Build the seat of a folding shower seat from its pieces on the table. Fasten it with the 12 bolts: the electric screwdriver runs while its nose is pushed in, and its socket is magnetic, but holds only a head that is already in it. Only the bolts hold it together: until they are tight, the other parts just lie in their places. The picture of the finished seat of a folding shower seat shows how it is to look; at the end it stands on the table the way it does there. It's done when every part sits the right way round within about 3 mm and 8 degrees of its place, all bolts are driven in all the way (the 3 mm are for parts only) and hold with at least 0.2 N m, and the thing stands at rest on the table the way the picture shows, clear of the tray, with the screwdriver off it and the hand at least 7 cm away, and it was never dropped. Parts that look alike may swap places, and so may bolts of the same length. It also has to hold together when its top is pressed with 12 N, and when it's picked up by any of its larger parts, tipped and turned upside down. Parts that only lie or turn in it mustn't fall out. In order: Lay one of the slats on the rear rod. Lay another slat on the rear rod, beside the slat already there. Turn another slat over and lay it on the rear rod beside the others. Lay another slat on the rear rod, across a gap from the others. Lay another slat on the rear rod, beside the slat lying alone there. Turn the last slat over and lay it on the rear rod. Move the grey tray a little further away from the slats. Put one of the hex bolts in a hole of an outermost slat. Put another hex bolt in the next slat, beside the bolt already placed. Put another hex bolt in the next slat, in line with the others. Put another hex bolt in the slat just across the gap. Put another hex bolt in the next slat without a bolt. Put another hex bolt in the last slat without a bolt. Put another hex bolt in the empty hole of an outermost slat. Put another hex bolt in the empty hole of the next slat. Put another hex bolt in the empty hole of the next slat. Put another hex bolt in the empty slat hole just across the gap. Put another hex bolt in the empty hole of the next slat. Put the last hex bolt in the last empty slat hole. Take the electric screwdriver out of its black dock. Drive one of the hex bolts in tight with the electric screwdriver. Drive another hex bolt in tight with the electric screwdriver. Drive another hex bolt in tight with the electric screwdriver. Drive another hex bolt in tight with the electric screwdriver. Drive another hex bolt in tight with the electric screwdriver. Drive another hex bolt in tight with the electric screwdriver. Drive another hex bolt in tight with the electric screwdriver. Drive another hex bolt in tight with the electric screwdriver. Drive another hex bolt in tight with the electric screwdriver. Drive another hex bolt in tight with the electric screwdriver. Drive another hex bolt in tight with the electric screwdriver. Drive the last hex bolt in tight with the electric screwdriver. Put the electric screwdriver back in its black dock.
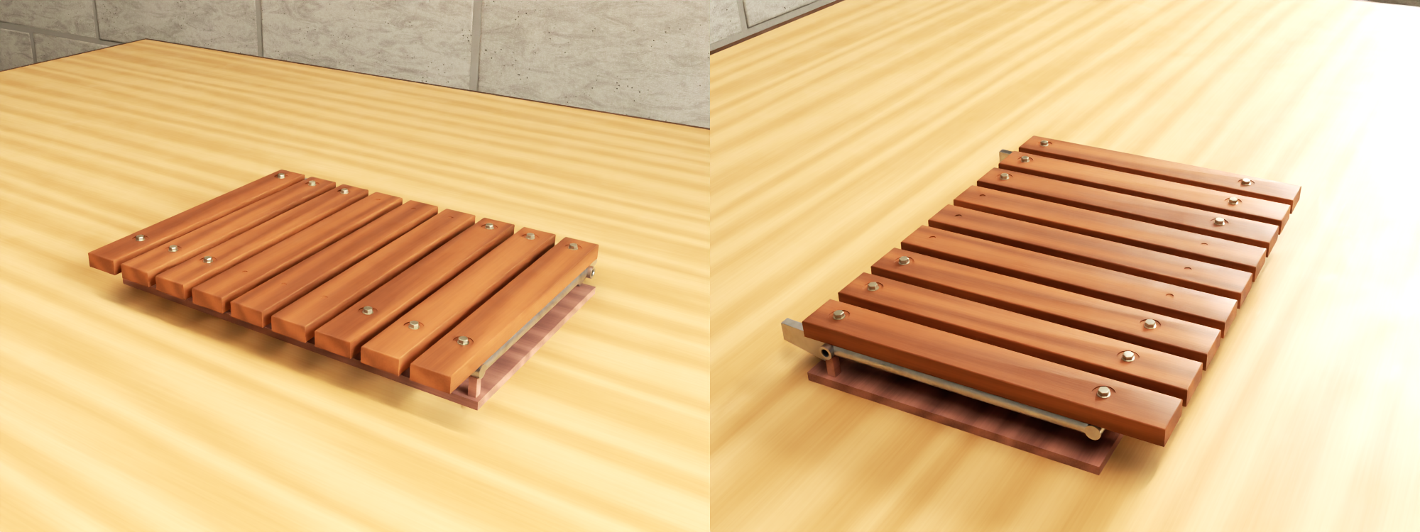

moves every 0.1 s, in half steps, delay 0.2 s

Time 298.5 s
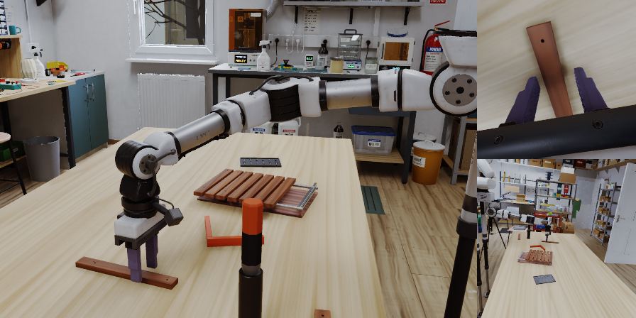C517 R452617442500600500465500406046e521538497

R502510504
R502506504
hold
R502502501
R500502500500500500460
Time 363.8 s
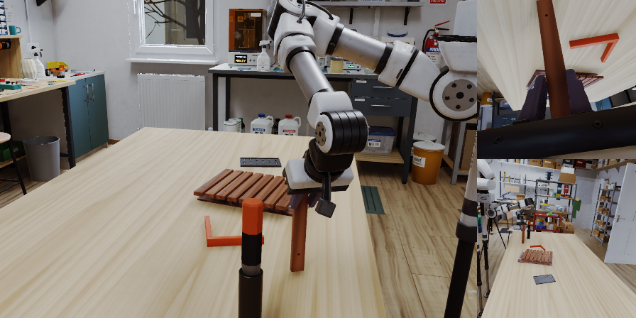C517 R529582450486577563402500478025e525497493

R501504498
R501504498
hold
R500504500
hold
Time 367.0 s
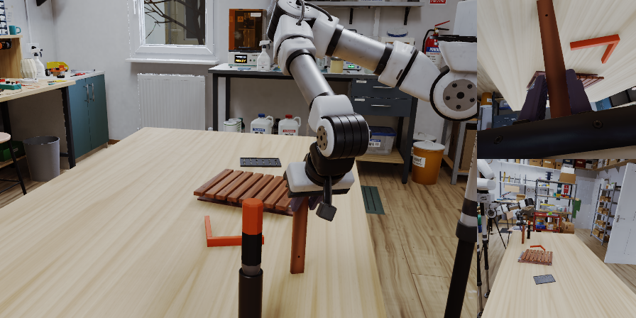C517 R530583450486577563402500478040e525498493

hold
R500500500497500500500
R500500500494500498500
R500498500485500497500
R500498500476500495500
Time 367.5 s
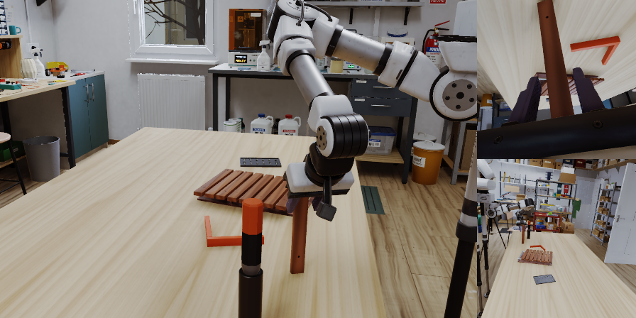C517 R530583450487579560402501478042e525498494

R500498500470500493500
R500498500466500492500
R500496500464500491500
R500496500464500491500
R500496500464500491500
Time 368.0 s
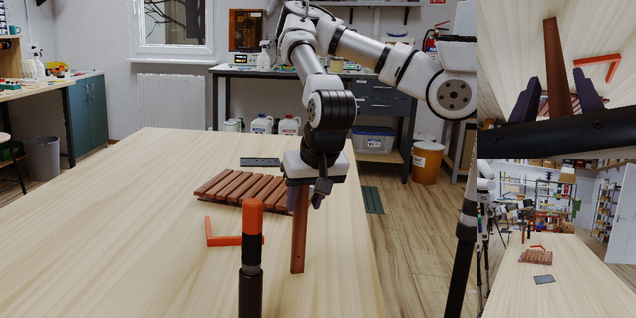C517 R530582450492592537402500478042e533499513

R500498500463500493500
R499498502461500492500
R500498500463500490500e555556577
R500500500464500491500
R500500500464500491500
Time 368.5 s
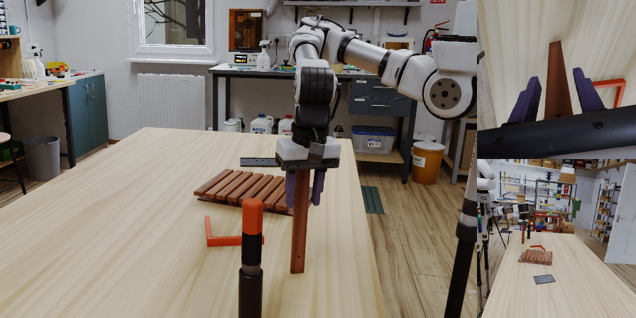C517 R530581450500600503402500478042e547509535

R500500500463500493500
R500500500463500493500
R499498502464500491500
R499498502464500491500
R499498502464500491500
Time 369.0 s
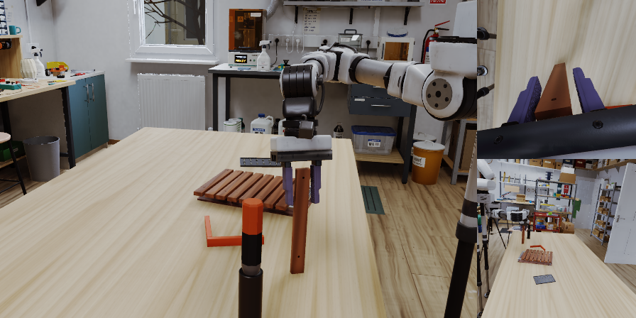C517 R529581450507594467402500478042e563526550

R499498502463500490500
R499498502463500490500
R499500502464500491500
R499500502464500491500
R499500502463500493500
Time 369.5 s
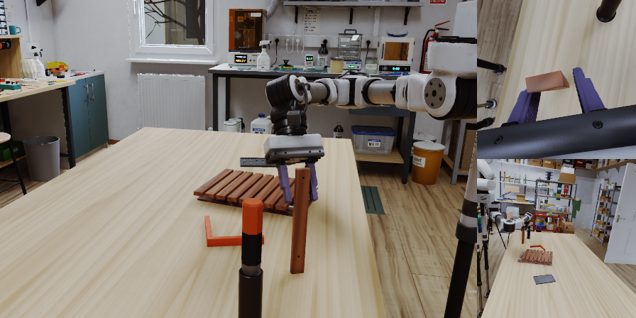C517 R529580450514576437402500478042e578545555

R499500502463500493500
R500500503464500491500
R500500503464500491500
R499502502464500491500
R500502500464500491500
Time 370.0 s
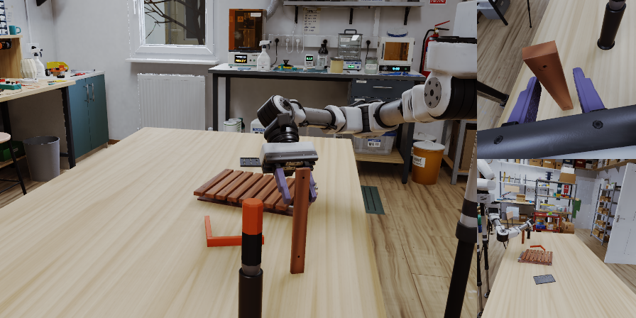C517 R529580451519549415402500478042e590565552

R502502501467500491500
R502502501475500494500
R500502503482500497500
R502502501490500497500
hold
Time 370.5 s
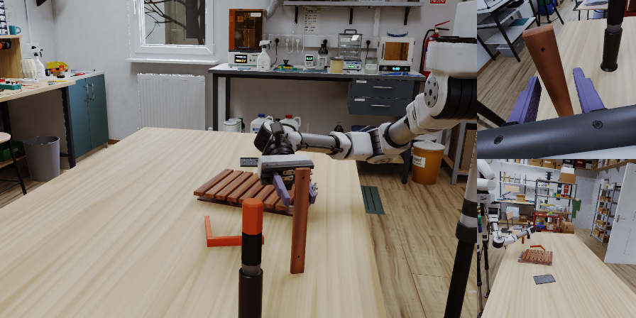C517 R529580451521527406402500478042e597579546

hold
R500500500500500500460
R500500500500500500460
R500500500500500500460
R500500500502500501462
hold
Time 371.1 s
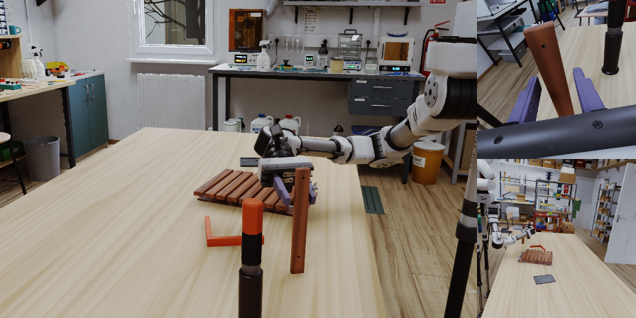C517 R529581451521525405402500479026e597580546

hold
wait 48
R500494500
R500484500
R500468500
R500450500
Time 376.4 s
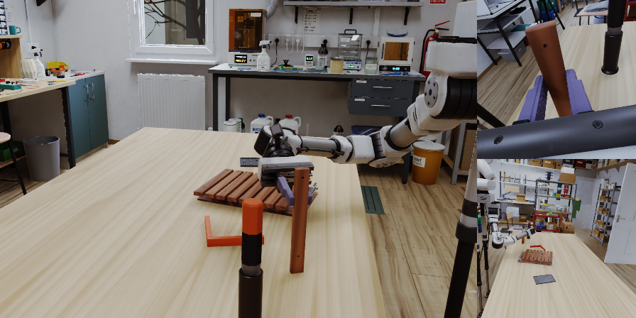C517 R529580451521526406402500479025e597579546

R495442504500502500500
R489442509503508500500
R476452519504516501500
R462468529509524501500
R452480539512530501500
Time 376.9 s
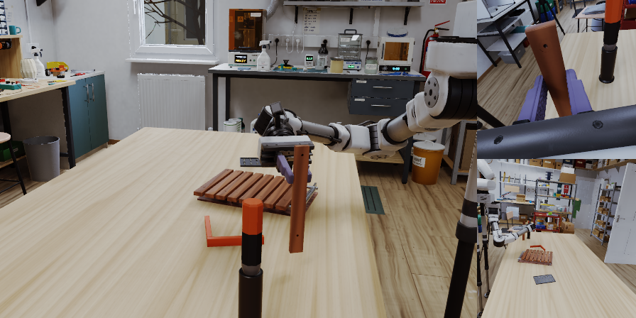C517 R526565454515528405401500484025e595572550

R447486548514536501500
R446486550514538501500
R447482548514536498500
R447482545515536496500
R446482547515536496500
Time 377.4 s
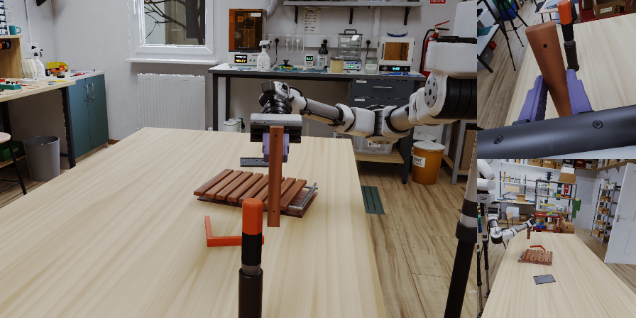C517 R514561464488539409401500513025e600562555

R449482547515536496500
R450480545515536496500
R450480545514536495500
R449482547512538494500
R446484547513538492500
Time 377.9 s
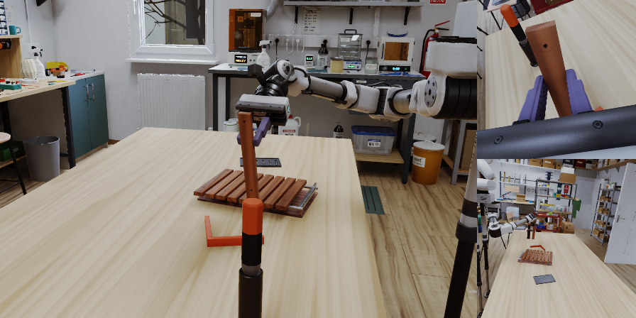C517 R500556477462552423410500544025e601545560

R446486547513536492500
R453488545511536491500
R461490543510536490500
R478498541511536488500
R496508536511536488500
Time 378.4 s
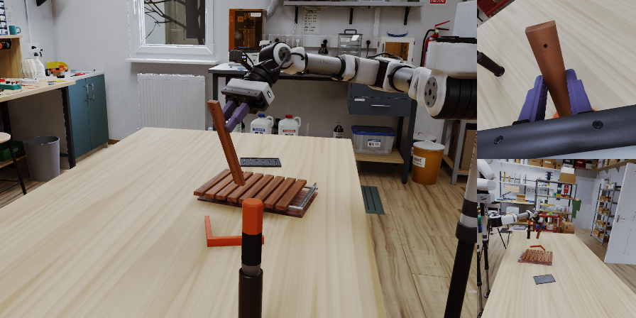C517 R486552489445563446431501572025e599524561

R514514532508536489500
R526518529507536488500
R533520526506536485500
R536524526506536485500
R534524525505536486500e510464490
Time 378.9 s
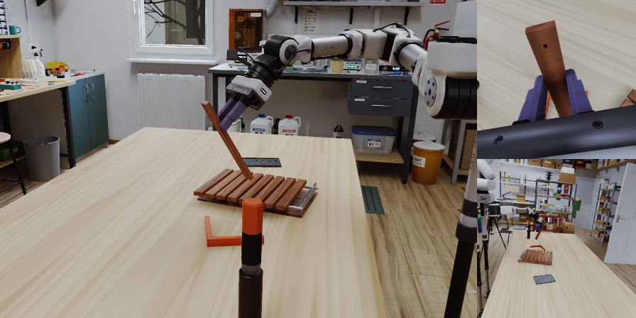C517 R488555498439574471458501591025e603504558

R533524526503536485500e503492500
R533524526502538484500e500498500
R534524525502538484500e498510503
R536524526502536484500e498514503
R534522528502536484500
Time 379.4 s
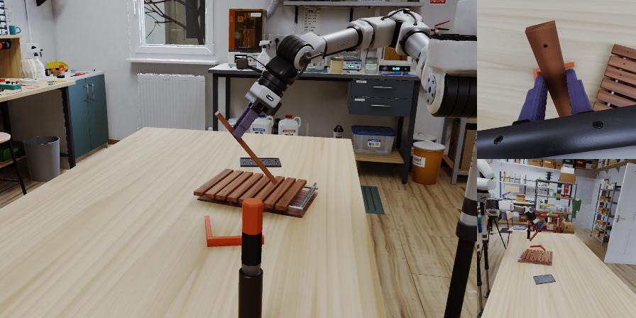C517 R498563506445583496495501600025e605501558

R533524529499536484500
R532524528497536483500
R532526528496536485500
R533524526496536485500e497502500
R534522525496536485500e499528509
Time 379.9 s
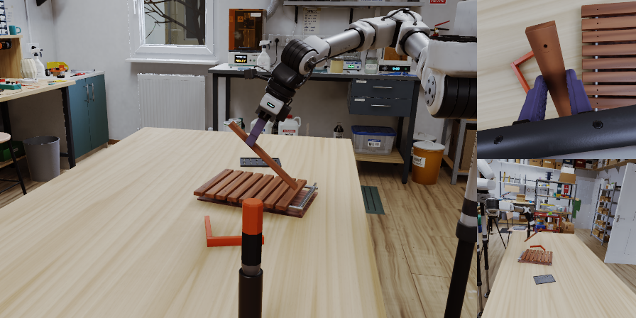C517 R506569513458590510525501597025e604499557

R532520524493536485500
R534522525492536487500
R536524529492534487500
R536524529492534487500
R534524528491536489500
